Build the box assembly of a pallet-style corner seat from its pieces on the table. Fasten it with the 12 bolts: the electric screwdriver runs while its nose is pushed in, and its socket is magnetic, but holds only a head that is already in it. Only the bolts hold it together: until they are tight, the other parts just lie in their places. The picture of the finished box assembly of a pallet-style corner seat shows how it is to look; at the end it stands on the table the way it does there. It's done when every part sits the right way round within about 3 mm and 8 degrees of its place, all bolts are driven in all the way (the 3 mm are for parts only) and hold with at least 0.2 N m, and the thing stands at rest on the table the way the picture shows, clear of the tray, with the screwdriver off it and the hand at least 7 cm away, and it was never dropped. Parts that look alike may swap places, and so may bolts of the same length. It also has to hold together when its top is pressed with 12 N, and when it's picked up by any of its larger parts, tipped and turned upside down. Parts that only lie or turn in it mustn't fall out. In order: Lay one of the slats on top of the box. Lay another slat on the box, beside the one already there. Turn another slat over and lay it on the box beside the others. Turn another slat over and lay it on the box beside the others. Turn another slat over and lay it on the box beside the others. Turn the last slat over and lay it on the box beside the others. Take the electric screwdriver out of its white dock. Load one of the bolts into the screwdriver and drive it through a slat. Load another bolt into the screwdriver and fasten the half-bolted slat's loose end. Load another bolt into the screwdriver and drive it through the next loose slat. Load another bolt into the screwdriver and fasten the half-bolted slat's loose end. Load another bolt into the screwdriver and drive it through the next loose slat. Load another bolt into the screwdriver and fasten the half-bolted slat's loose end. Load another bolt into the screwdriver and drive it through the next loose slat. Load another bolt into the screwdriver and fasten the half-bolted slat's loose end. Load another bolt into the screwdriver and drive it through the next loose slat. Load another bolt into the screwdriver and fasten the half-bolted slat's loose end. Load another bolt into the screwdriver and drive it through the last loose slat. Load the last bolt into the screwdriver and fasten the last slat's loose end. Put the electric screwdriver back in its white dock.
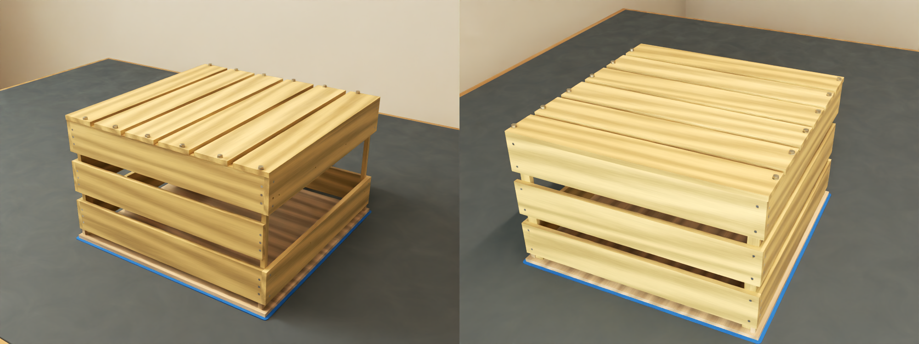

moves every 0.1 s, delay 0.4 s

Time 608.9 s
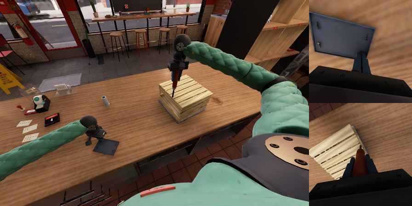C547 R533608402500600499404500474031e645585352 L406692337500600500402500520002e326615242 E479546

hold
R499501499
hold
hold
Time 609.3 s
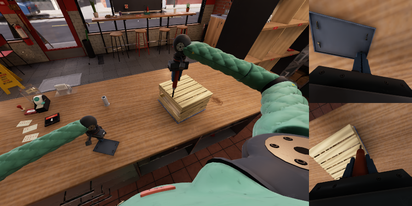C547 R533608401500600500404500474031e645585352 L406692337500600500402500520002e326615242 E479546

R500501498
hold
hold
hold
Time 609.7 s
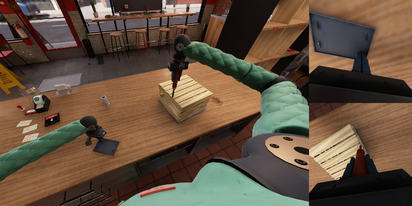C547 R533608402500600499404500474031e645585352 L406692337500600500402500520002e326615242 E479546

hold
hold
hold
R499501498
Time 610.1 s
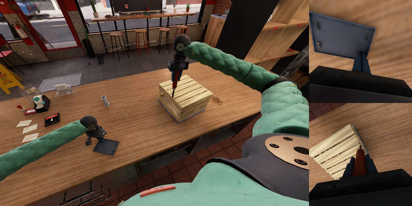C547 R533608401500600500404500474031e646585352 L406692337500600500402500520002e326615242 E479546

hold
hold
R499501499
hold
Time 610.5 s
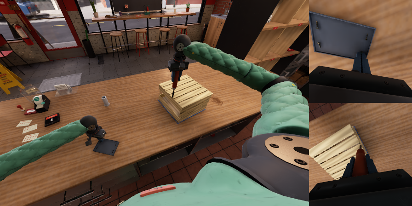C547 R533608401500600499404500474031e646585352 L406692337500600500402500520002e326615242 E479546

hold
R500501498
hold
hold
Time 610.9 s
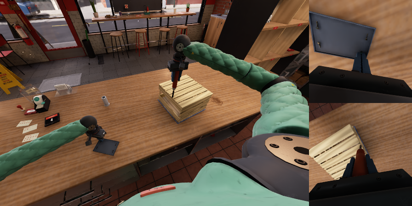C547 R533609402500600499404500474031e645585352 L406692337500600500402500520002e326615242 E479546

hold
hold
R499501498
hold
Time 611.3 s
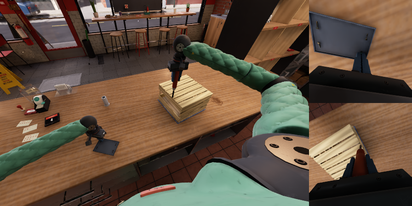C547 R533609401500600500404500474031e645585352 L406692337500600500402500520002e326615242 E479546

hold
hold
hold
hold
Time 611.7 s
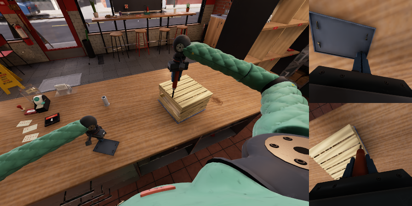C547 R533609401500600500404500474031e645585352 L406692337500600500402500520002e326615242 E479546

hold
hold
hold
hold
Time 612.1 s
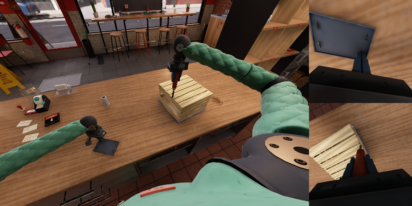C547 R533609401500600500404500473031e645585352 L406692337500600500402500520002e326615242 E479546

R500501498
hold
hold
R499501499
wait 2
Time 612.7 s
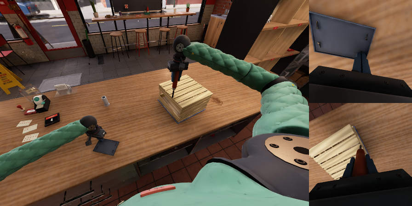C547 R533609401500600500404500474031e646585352 L406692337500600500402500520002e326615242 E479546

hold
R500500498
R500498498
hold
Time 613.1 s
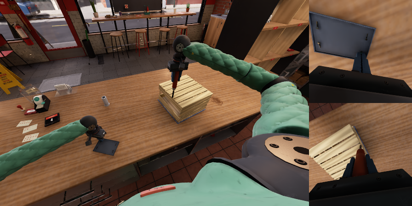C547 R533609402500600499404500474031e645585352 L406692337500600500402500520002e326615242 E479546

R499498498
hold
hold
hold
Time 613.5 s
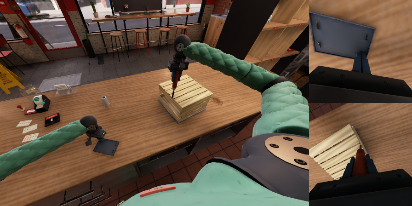C547 R533608401500600500404500474031e646585352 L406692337500600500402500520002e326615242 E479546

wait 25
R500499499
hold
hold
hold
hold
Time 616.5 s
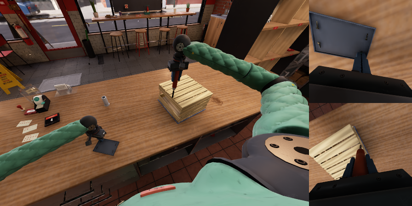C547 R533608401500600500404500474031e645585352 L406692337500600500402500520002e326615242 E479546

hold
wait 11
R499497498e496499504 L502495501
R499495498e497494504 L505490503500499499500
R500492498 L511483508500496498500
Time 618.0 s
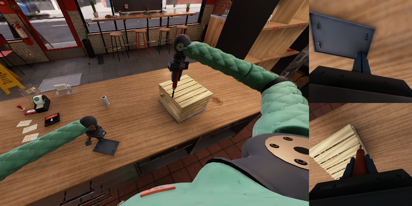C547 R533608401500600499404499474031e645585352 L406692337500600500402500520002e326615242 E479546

R500489498e497492505 L518479512500492497500
R500488499 L527476518499488496500
R500488499 L533475522498484494500
R500492499500501502500 L538475526498480493500
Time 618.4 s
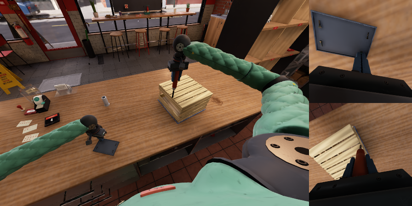C547 R533609401500600499404500474031e646583352 L407691338500600500402500519002e326615243 E479546

R500496498500502504500 L539477527497477492500e523513533
R501498497500502506500 L541478528496476491500
R502497497500503508500 L541478528496476491500
R502498497500504510500 L541480527496476492500
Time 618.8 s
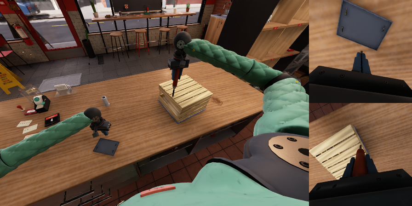C547 R533605401500600499404500474031e646580352 L418681346506600499400507502002e331618252 E479546

R503498497500505512500 L540480528495477492500
R502499497500505514500 L540481528494477492500e531512533
R502500497500506515500e518501479 L541480529493477491500
R502501497499507516500 L541480529492477491500
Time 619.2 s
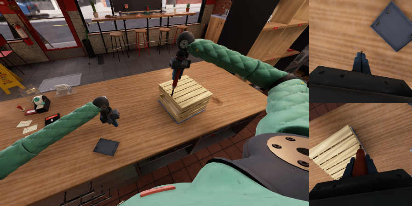C547 R534605401491600499403491477031e650580348 L435672358519598498407517468002e340624265 E479546

R502502497499507518500 L541481528491478492500
R500502498499507518500 L542481528491478492500
R498503498498506517500 L541481528491478492500
R496503498498505516500 L541481528490478492500
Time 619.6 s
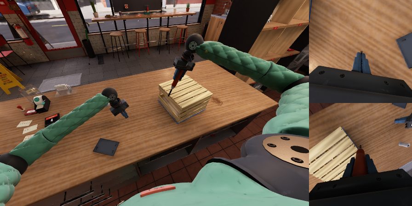C547 R535606400472596500405472485031e658578339 L452664371531595498426522436002e353629278 E479546

R495503498498505514500 L540481528489479492500e539504529
R495503499498505512500 L539482526489481493500
R495502499499504510500 L537484523490483493500
R496501498499502507500 L533486518492486494500
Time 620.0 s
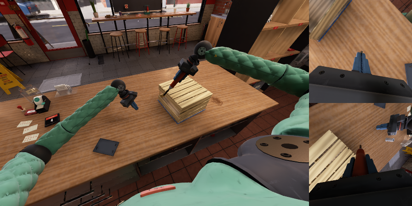C547 R534608400448586501414449495031e667573328 L470657384543590496454519413002e367634290 E479546

R496500498499501505500 L528488515494489496500
R496499499500501504500 L520490511496494498500
R497500498500501503500 L514492507498497499500
R498499498 L509494503
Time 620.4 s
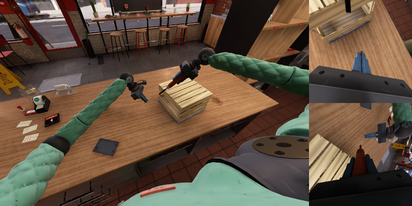C547 R532610400435576503424435502031e671570323 L485650395552585496479508403002e382635300 E479546

L504496501
L502498499
hold
hold
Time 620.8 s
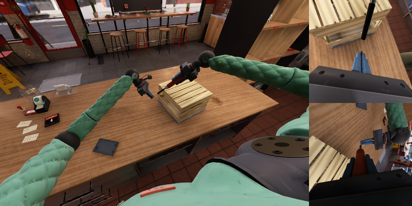C547 R531611400429571503429429504031e671569321 L496646401557582496493499400002e391635305 E479546

hold
hold
L499498499
hold
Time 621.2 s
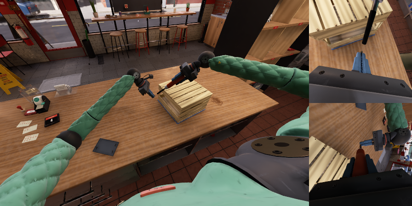C547 R531611400429571503429429504031e671570322 L498645402557582496493500400002e392635306 E479546

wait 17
L502496498
L504493498
L506490498
L507490498
L506491499
L504493499
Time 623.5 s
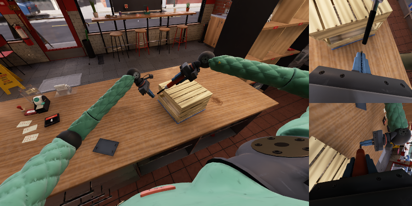C547 R531611400429571503429429504031e671570322 L498645402557582496493500400002e392635306 E479546

L502494498
L502495498
L502495498
L503494498
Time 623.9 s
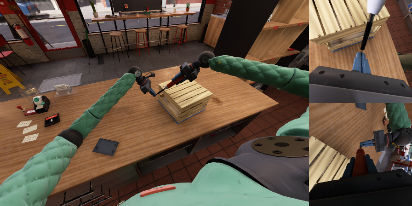C547 R531611400429571503429429504031e671570322 L501642402557582496493500400002e394634308 E479546

L504493498
L505493498
L505493498
hold
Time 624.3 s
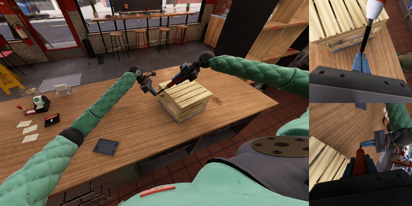C547 R531611400429571503429429504031e671569321 L502640402557582496493500400002e395633309 E479546

L502495498
L501495498
L501495499
hold
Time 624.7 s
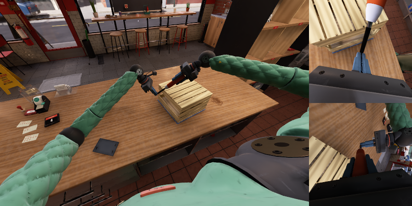C547 R531610400429571503429429504031e671569321 L503639402557582496493500400001e395632310 E479546

L502496499
L503496499
hold
L503496498
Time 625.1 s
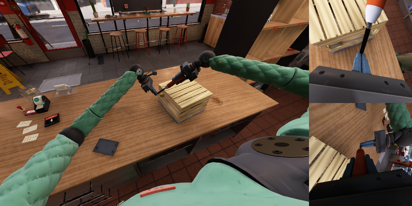C547 R531610400429571503430429504031e671569321 L503639402557582496493500400002e395632310 E479546

L501497497
L499498498
L498499498e501498502
L498499498
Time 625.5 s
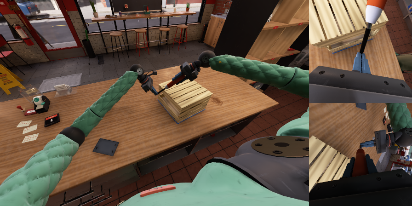C547 R531610400430571504429430504031e671569321 L503639402557582496493499400000e396632310 E479546

L499499499
hold
hold
hold
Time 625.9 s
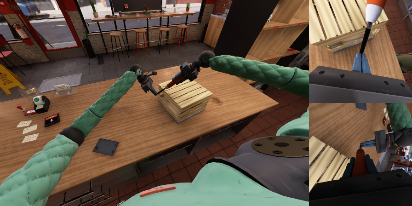C547 R531610400430571503429429504031e671569321 L503639402557582496493500400002e395632310 E479546

hold
hold
hold
hold
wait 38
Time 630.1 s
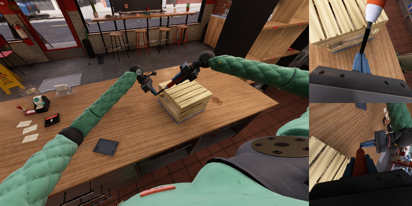C547 R531611400430571503429429504031e671569322 L503639402557582496493500400002e394632309 E479546

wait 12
L500498498500500500515
hold
hold
hold
L499499499
R501496498 L498500498
R503494499 L495502497
R507492500 L491504495
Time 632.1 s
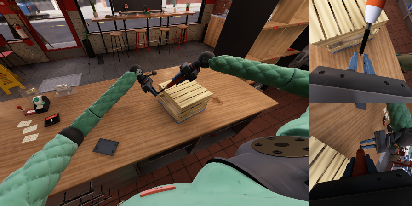C547 R530611400429571503429429504031e671570322 L503639402557582496493500400017e394632310 E479546

R513491502500500499500 L487507491502502500500
R521489506500500497500 L481511483504505502500
R529488510501499493500 L475515476506509504500
R536489515501499489500 L469518471509515506500
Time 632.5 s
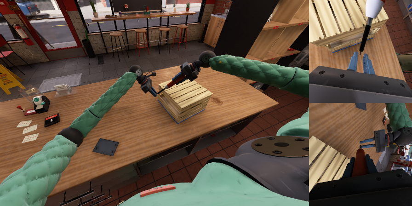C547 R531610400429571503429429504031e671569321 L501640401557582496493500400017e394633309 E479546

R541491518500499486500 L466519467512520507500
R544491520500498484500 L464521463513523508500
R545492520500498483500 L464521463513524508493e465494479
R546492521501498482500 L464521463512525509500
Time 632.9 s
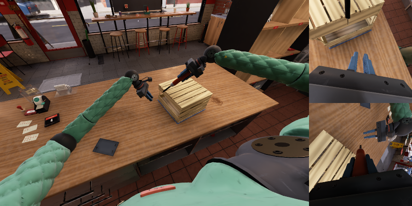C547 R542607404435576503424435503031e673564318 L493646394554584496483506402017e387635303 E479546

R548492522500498481500 L462520462512526510500
R548492521500498482500 L463520462510527509500
R546494520500498482500 L464520463509526509500
R546494520500497482500 L463521462508527510500
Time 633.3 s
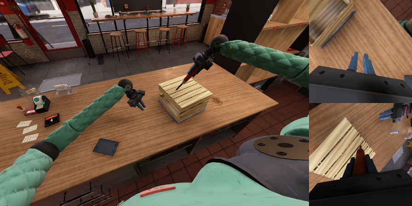C547 R561604413455589501411455501031e673563319 L478656379542591497450520416012e371635293 E479546

R542495519499498484500 L463521462507527510500
R538495517499499487500 L463521464506527509500e473485478
R532497515500499490500 L462522464506527509500
R523498510500499493500 L463521464505527510500
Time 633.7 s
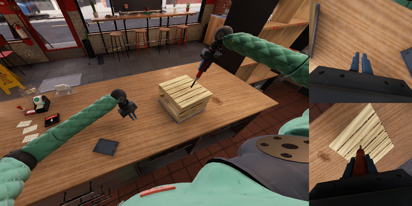C547 R581602423480598500402480497031e671565323 L463665363527596498419522445009e356631281 E479546

R515500506500499496500 L466521465503526510500
R509500504 L470520469502522508500
R505499502 L475520473501518506500
L481516479501512504500
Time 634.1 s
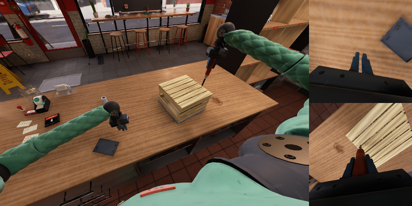C547 R597602430498600499400497495031e669567326 L447675347513599499402513484009e343625269 E479546

R500498499 L486512485500507503500e494496493
L492508490500503502500
L496504495
hold
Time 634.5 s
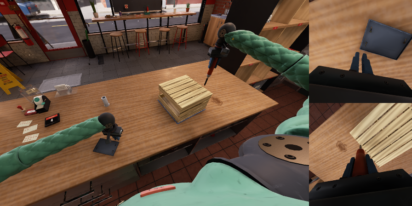C547 R601603432500600499400500495031e669568327 L435684335502600500401502515009e335621259 E479546

hold
hold
L499499499
hold
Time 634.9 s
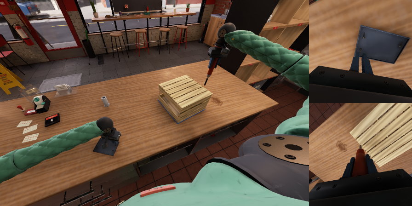C547 R601603433500600499400500495031e669568327 L432688332500600500402500519009e332619255 E479546

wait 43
R500499497
R500501495
R500501494
R500501495
R500501497
R500501498
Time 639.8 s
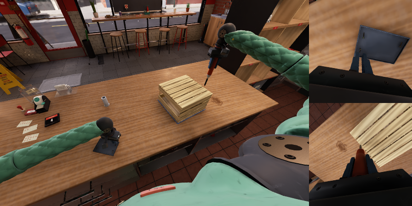C547 R601603432500600499400500495031e669568327 L432688332500600500402500519009e332619255 E479546

R500500499
R500499498
hold
R500498497
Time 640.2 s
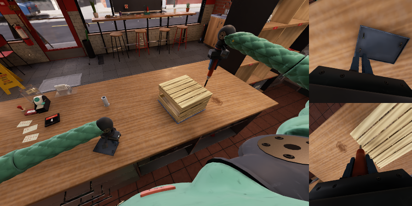C547 R601605431500600499400500494031e670567326 L432688332500600500402500519009e332619255 E479546

R500498498
R500498499
R500498500
R499498500
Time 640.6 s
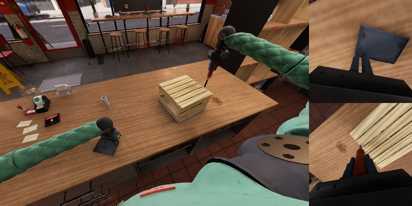C547 R601606431500600499400500495031e670567325 L432688332500600500402500519009e332619255 E479546

R498498499
R498498498
R499498497
hold
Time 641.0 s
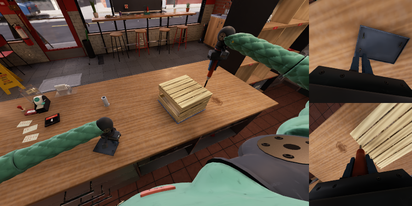C547 R601606431500600499400500495031e670567325 L432688332500600500402500519009e332619255 E479546

R500498497
hold
R501498498
R501498499
